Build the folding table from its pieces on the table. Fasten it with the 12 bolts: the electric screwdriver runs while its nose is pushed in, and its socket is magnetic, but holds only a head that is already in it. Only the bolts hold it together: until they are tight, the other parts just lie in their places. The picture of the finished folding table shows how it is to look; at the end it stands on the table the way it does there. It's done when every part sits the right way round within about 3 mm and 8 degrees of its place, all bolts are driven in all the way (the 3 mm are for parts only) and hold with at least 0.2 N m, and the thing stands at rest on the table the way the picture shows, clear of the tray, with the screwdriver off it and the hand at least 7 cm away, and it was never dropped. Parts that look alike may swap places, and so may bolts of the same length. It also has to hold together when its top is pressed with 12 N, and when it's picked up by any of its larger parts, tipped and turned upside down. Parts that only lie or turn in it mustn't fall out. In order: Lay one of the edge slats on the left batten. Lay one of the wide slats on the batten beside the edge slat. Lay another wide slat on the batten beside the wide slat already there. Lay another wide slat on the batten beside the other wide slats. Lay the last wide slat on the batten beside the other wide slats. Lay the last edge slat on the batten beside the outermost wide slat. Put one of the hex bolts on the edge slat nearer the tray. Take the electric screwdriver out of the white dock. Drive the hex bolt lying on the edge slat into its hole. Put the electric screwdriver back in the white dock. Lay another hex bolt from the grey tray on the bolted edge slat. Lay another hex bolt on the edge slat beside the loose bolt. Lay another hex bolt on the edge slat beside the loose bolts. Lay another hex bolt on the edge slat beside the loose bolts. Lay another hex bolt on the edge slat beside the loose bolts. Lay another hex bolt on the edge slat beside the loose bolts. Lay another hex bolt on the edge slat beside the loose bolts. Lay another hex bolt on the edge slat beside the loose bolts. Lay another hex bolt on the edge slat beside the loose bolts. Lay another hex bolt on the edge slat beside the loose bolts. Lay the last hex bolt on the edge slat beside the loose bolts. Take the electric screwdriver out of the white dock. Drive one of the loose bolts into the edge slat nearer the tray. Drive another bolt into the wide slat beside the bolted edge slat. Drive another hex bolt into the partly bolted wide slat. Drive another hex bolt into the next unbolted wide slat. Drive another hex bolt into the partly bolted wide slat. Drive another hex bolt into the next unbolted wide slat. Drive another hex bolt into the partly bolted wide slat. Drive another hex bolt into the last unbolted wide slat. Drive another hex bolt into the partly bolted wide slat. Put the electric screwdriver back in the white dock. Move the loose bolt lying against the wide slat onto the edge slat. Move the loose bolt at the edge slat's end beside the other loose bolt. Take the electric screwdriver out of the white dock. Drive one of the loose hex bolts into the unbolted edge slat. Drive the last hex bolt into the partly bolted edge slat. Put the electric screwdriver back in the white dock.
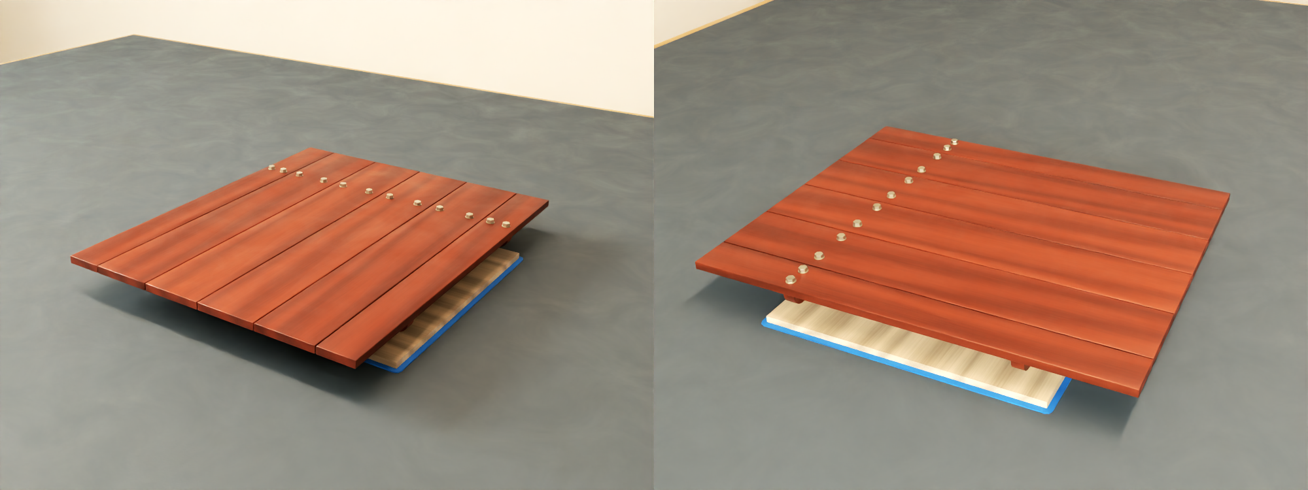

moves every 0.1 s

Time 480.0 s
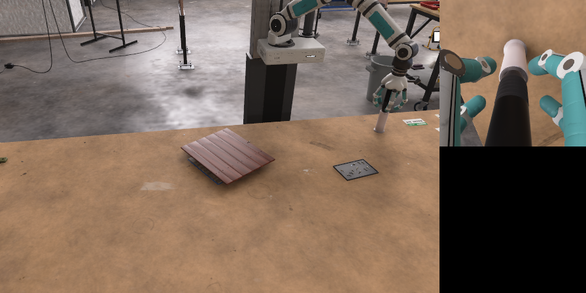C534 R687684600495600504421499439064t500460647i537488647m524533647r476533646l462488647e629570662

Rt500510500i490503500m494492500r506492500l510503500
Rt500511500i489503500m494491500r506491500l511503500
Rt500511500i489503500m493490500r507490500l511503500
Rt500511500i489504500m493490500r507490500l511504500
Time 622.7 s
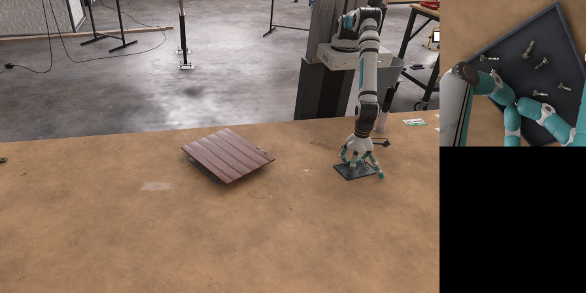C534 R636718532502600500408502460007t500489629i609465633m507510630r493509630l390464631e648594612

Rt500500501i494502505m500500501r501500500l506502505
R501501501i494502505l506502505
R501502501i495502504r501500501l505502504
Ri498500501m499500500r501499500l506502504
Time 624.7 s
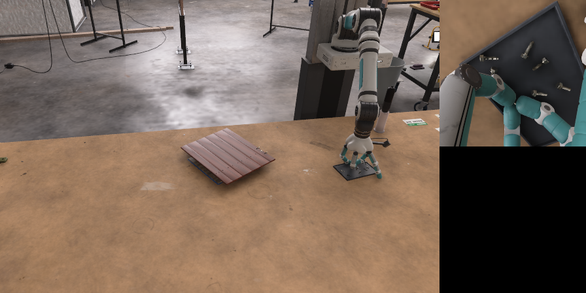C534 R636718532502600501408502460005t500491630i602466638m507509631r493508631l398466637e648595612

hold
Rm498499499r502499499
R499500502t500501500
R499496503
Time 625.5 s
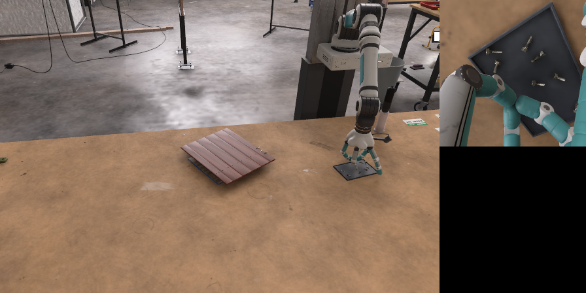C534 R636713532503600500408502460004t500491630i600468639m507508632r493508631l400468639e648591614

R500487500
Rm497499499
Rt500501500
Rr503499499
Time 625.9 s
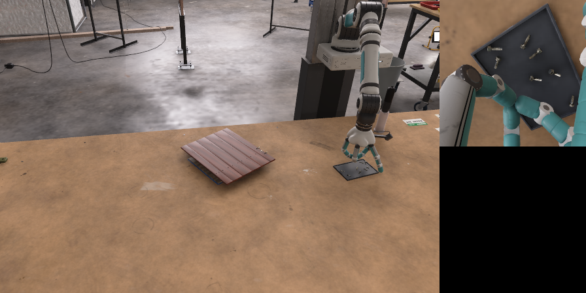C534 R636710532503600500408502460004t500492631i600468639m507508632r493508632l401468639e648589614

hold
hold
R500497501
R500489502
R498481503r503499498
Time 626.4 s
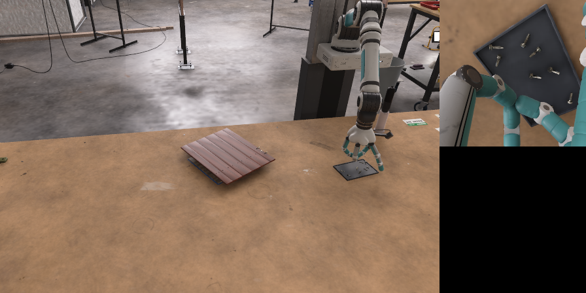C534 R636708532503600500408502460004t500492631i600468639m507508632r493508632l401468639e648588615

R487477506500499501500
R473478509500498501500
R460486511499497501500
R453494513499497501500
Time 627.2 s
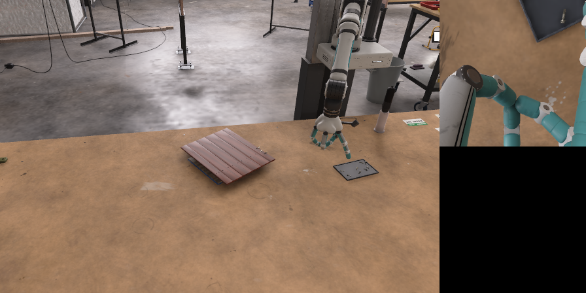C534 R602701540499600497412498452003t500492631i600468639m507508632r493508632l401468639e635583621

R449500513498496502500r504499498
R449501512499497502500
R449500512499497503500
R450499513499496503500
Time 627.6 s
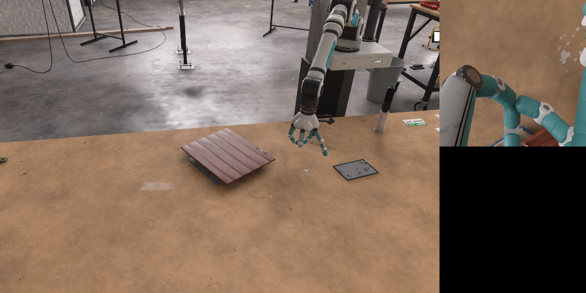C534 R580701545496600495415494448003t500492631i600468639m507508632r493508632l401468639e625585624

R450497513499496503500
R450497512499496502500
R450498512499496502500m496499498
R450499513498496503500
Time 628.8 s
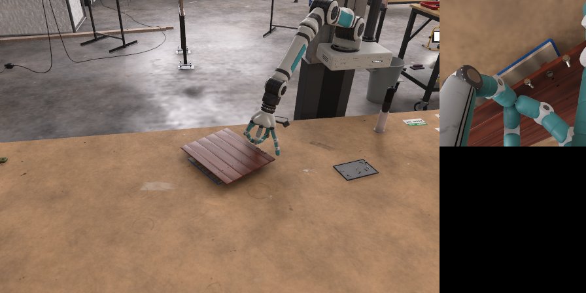C534 R536707555470592475427462443003t500492631i600468639m507508632r493508632l401468639e608590633

R502502501497500504500
hold
Rt500500501
hold
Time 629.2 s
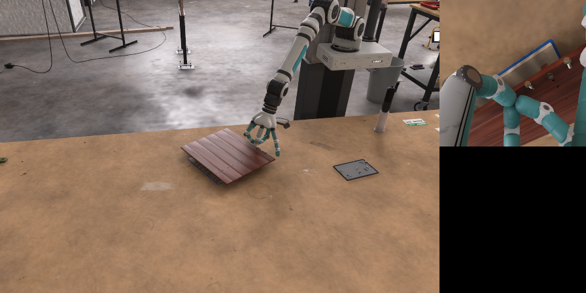C534 R537708555468591474428459444004t500491631i600468639m507508632r493508632l401468639e609589633

hold
Rt500500499
hold
R501500501
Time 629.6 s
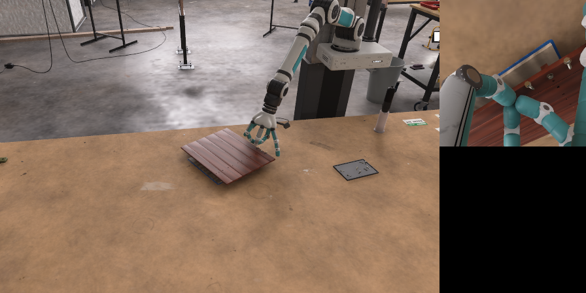C534 R537708555468591474428459444004t500491631i600468639m507508632r493508632l401468639e609589633

R501503501
R500506501t500501499m498499498r502499498
R499506500
R498504499r502499499
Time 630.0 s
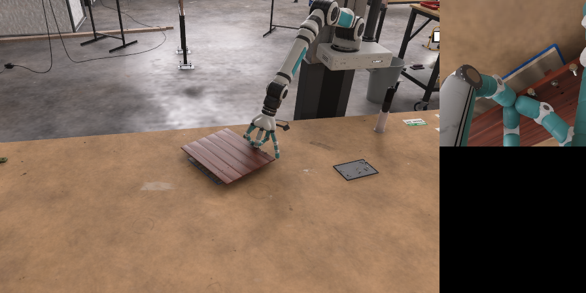C534 R536710554468591474428459444003t500491631i600468639m507507631r493507631l401468639e608590632

R498501498m498500499
R497501498m498501501r502501501
hold
hold
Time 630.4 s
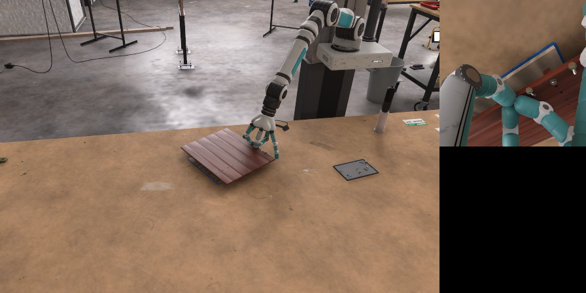C534 R536710554468591474428459444002t500491631i600468639m507506630r493505630l401468639e608592632

Rt500502499
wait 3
Ri498501501l502501501
Rt500501499m499502501
R499501499t500501500i501500500m499500500r500501500l499500500
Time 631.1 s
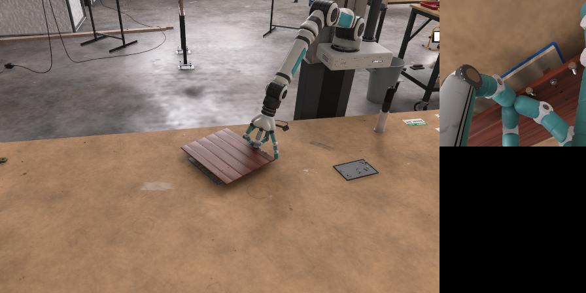C534 R536710554468591474428459444002t500491630i598468640m507506630r493505630l402468640e608592632

R498501499t500499500m500501500
Rm501501500r499501500
R498500499m500501501r500501501
Rm501502501r499502501
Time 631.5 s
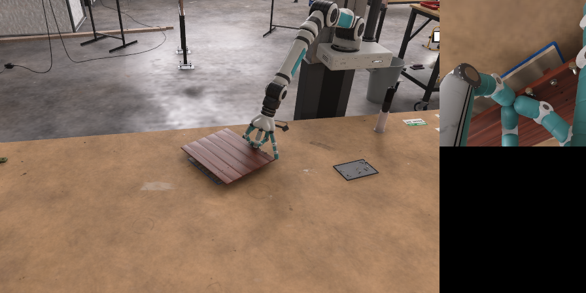C534 R535711554468591474428459444002t500490630i600468640m507505628r493504628l400468639e608592632

R499499500t500497501m502505502r498504502
R500499500t500493501i503499497m504508503r496508503l497499497
R500498501t500492501i507498495m505510504r496511504l492497494
R501496501t500495502i509497493m504509504r496511505l490497492
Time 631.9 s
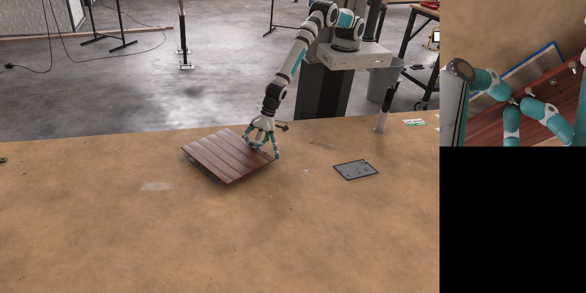C534 R535711554468591474428459444018t500483631i605466636m511513631r490513631l395466636e608592632

R500492501t500499501i508497493m503508503r497509504l492497494
R499488501i505498495m499501501r500501501l495498495
R498486502m498497500r501498500l497499497
R496486502i502499498r501496499
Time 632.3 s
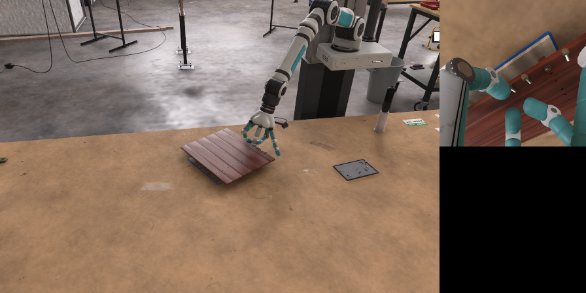C534 R534706554468591474428459444021t500483632i608465633m511516633r489516633l391464632e608590633

R496487502l498499498
R497492501l498499498
Rr501500500
Ri504499496l496499496
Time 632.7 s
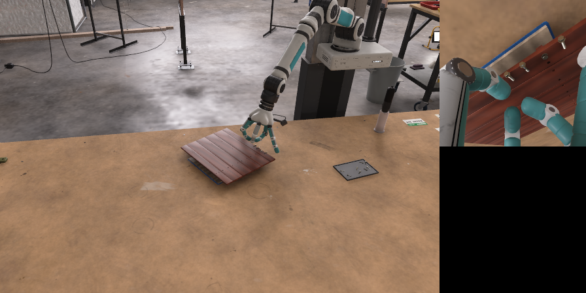C534 R533704554468591474428459444019t500483632i608465634m510514633r490514633l391464633e608589634

Rl496499496
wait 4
Ri504499497
hold
hold
Ri503499497
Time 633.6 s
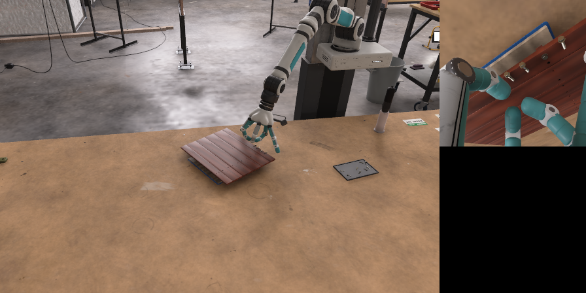C534 R533704554468591474428459444019t500483632i611464631m510514633r490515633l391465633e608589634

hold
hold
hold
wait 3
R502495500500499500500m499499499r500499499
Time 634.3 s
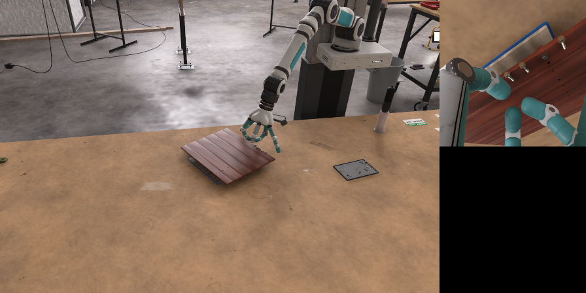C534 R533704554468591474428459443019t500483632i613464629m510514633r490515633l391465633e608589634

R505488499501497501500t500503498i498501502m498497498r502497498l497499498
R513487495504490502500t500506496i494502505m497495496r503495496l501500500
R525492490509480503500t500507496m496494496r504494496l504501503
R535498486512473503500i494502505l506502505
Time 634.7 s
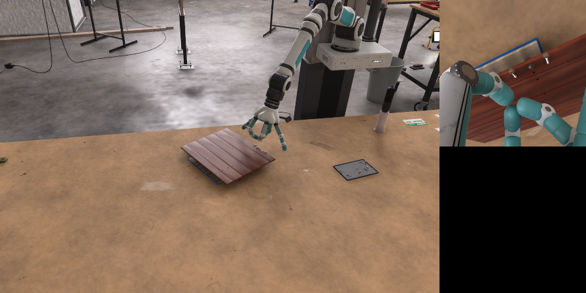C534 R541700551471592476443463427007t500489628i608465634m507509629r493509629l393465634e611586633

R540499483513470504500t500496504i505498496m502503503r498503503l495499496
R542499483513469504500
R544498483512468503500
R544498484512468502500
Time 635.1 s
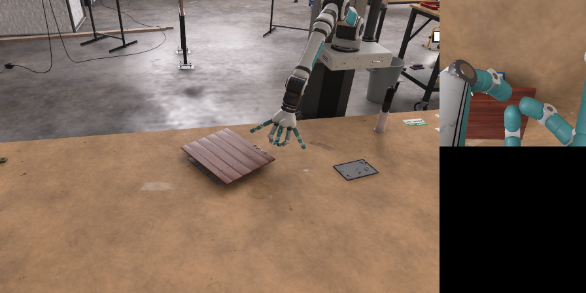C534 R559700543476595481485477404015t500484633i612463630m509512632r491513632l388464630e618585628

R543498484512468502500
R543499484511468502500
R543499485511467501500
R542499484511467501500
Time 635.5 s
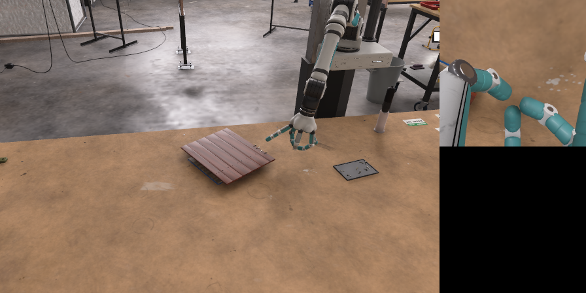C534 R577700537481597487533493406015t500484633i612463630m509512632r491513632l387464630e626585623

R542500483510467500500
R542500483509467500500
R542499482509467500500
R542498482509467499500
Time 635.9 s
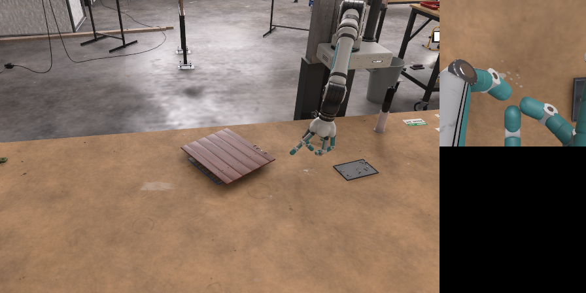C534 R595701529486599492574505433015t500484633i612463630m509513632r491513632l387464629e633589619

R542499483508467498500
R541498483508466498500
R541498484507466498500
R538504485506470497500
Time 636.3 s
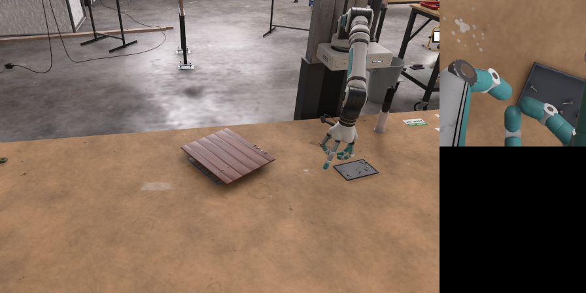C534 R613701521491600498597508477015t500484633i612463630m509513632r491513632l387464629e640595614

R531515487505475497500
R520523491503483498500
R509522497501492499500
R502515501
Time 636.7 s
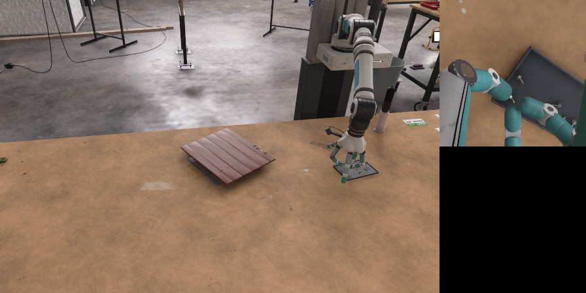C534 R620709518493600501600507498015t500484633i612463630m509513632r491513632l387464629e644605610

hold
hold
hold
hold
hold
R500499501
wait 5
R499503502
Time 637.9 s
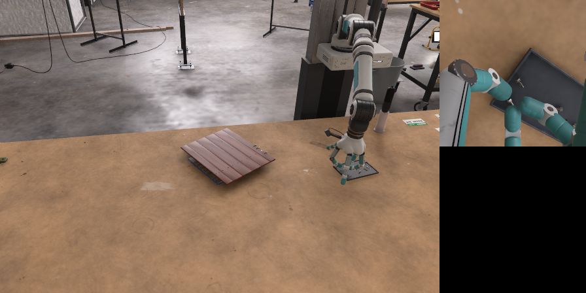C534 R620710518493600500600507497015t500484633i612463630m509513632r491513632l387464629e644606610

R498509505
R497513507
R498512506
R499510503
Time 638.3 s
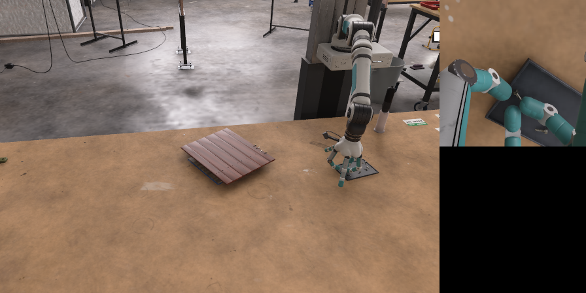C534 R619715520493600500600507497015t500484633i612463630m509513632r491513632l387464629e643607610

R499509502
R499507502
hold
hold
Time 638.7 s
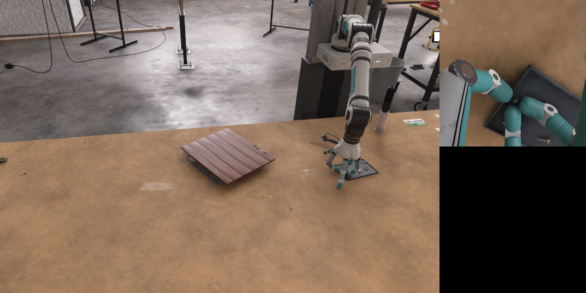C534 R619718520493600500600507497015t500486631i612463630m509513632r491513632l387464629e643609610

Rt500498502
Rt500498503
Rt500497503
Rt500501502m499498500r502498500
R500502502500501498500t500500501i499500500m499499499r501499499l501500500
R500503502500501497500t500502500i497501502m498497498r502497498l503501503
R500502502500500498500t500503499i494502505m497496497r503496497l506502505
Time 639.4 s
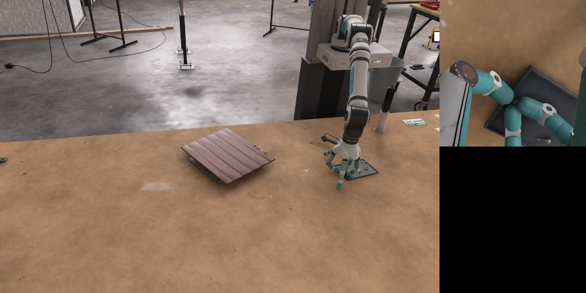C534 R618718520495600500600505497010t500488629i608465634m508511631r492511631l389464631e642610610

R501502502t500502500i494502505m498497498r502497498l506502505
R501502502500500498500t500500501i496501503m499499499r501499499l506502505
R501502501500500497500t500498501i499500500m500501500r500501500l506502505
Rt500499501i501500499m499500500r501500500l506502504
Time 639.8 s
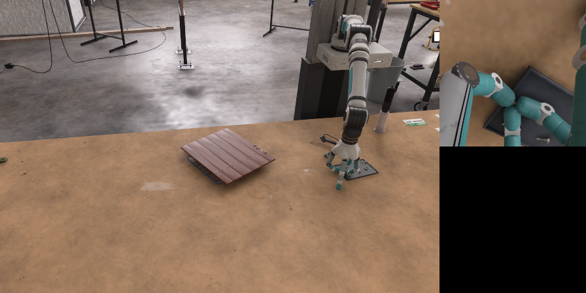C534 R619718521498600500600502497007t500489629i603466637m507509630r493510630l396466637e642610610

Rt500499502l503501502
hold
Ri502500499l504501503
Rm499500500
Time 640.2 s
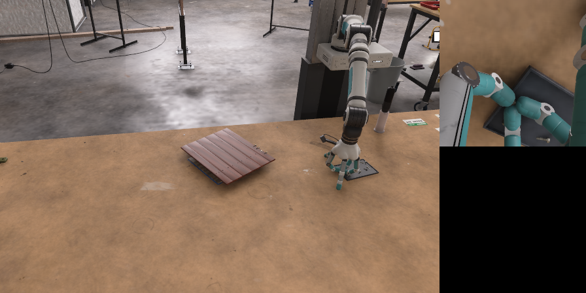C534 R619718520498600500600502497007t500489629i604466637m507509631r493509631l397467637e641611610

Rl503501502
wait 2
Ri501500499
Ri504499497l501500500
R500501502t500497503i503499497m501502501r499502501l496498497
Rt500495504i507498494m502503502r498503502l493498495
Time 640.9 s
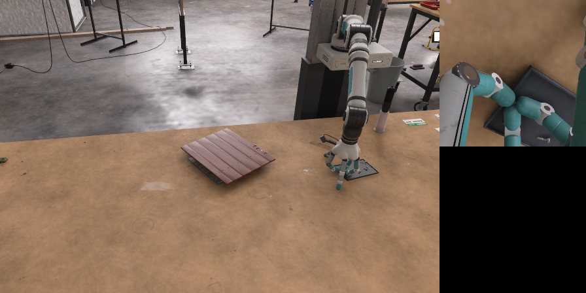C534 R619718520498600500600502497007t500489629i606466636m507509631r492510631l396466636e641610610

Ri507498494m502504502l491497493
Rt500499504m499499501r501499501
Rt500501504m497497501r503497501
R500502502t500501503r503496500
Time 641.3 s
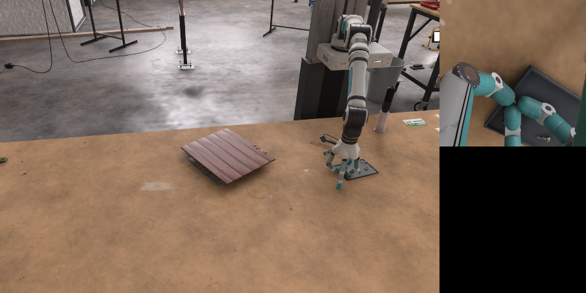C534 R618718520498600500600502497008t500490630i612464630m507510633r492510633l388464630e641610610

Rt500502503m497496500r503496500
Rt500502502m496495500r500501499
Rt500502502m496495501
Rt500503502m495496501r500502499
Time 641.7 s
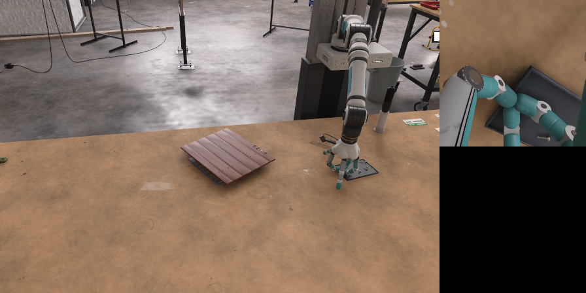C534 R618718520498600500600502497002t500493631i612464630m505505634r492509633l388464630e641610610

R502501502t500503502m499500499
Rt500499500m498498497r503499498
R502505502t500500498i498500501m496496495r504496497l501500501
Ri496501503l503501503
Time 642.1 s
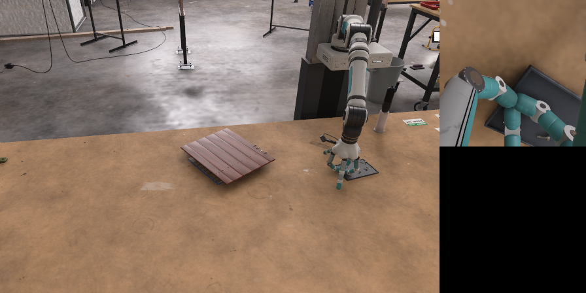C534 R619718520498600500600502497002t500493630i612464630m505505634r492510633l388464630e641610610

Rt500501500i495501504m496497497l505502504
Ri494502505l505502504
Rt500501500i497501502m498498498r502498498l501500501
R501502502500500503500t500501500i502500499m499500500r501500500l498499498
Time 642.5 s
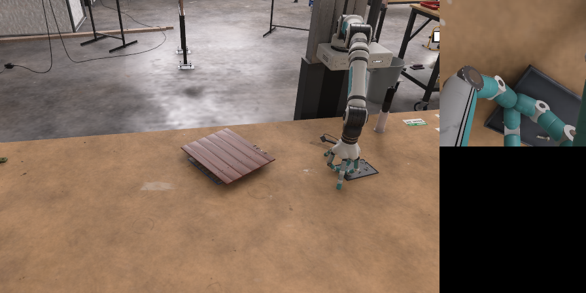C534 R619718520498600500600502497001t500493630i605466635m505504633r492510633l393465634e641610610

R502502502500500505500t500499500i504499497m500501500r500501500l497499498
Rm501501500r499501500
R501500502t500498500i502499498l497499497
R500495502m501502500r499502500
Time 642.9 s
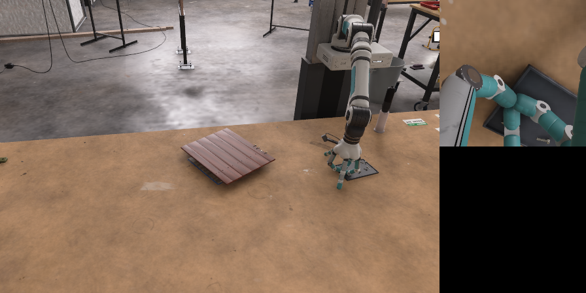C534 R619718520493600500600507497003t500492630i608465634m505505633r491510633l392465634e643609610

R500489502t500495500i503499498m503504500r497504500
R500484501t500494501i504499496m504507500r498504500l496499497
R500485501t500495502i503499497
R500491501r501500500
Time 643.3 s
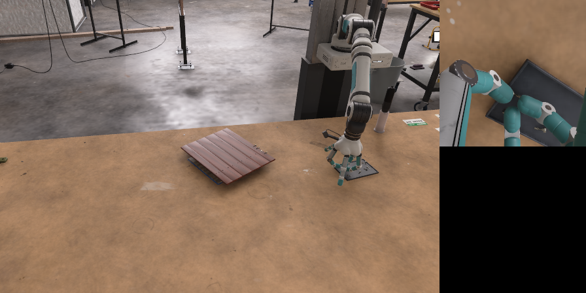C534 R619713521493600499600506497014t500486631i611464630m509511633r489514633l390464632e643605610

Rm501502500l497499497
Rt500499501
hold
hold
R500498501t500498500m501502500r499501500
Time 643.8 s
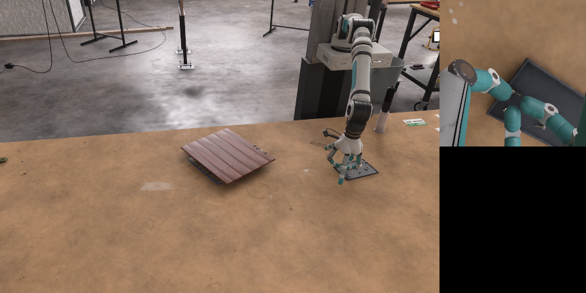C534 R619712521494600500600506497016t500484632i612464630m510513633r490513632l388464629e643604610

R500491503t500494500m503505500r497504500
R499482505t500491500m504507500r495507500
R495473512500500497500t500490500m506509500r494509500
R491469519500500495500t500490500m506509500r494509500
